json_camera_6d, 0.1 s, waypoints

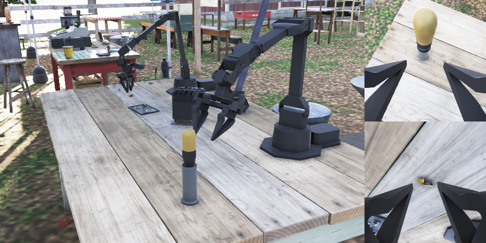R -289 -174 2092, 17 95 24, 29 -29 91, 41. L 62 33 1015, -37 93 -7, -69 -22 69, 62. Camera 525, -2 -95 -31
{"right": {"position": [-0.289, -0.174, 2.092], "rotation": [-0.939, 0.087, 0.331, 0.295, -0.286, 0.912], "gripper": 0.041}, "left": {"position": [0.062, 0.033, 1.015], "rotation": [-0.628, -0.302, -0.717, -0.685, -0.223, 0.693], "gripper": 0.062}}

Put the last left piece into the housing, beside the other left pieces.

{"right": {"position": [-0.288, -0.169, 2.094], "rotation": [-0.887, 0.093, 0.452, 0.410, -0.291, 0.864], "gripper": 0.041}, "left": {"position": [0.062, 0.032, 1.016], "rotation": [-0.626, -0.302, -0.718, -0.686, -0.225, 0.692], "gripper": 0.062}}
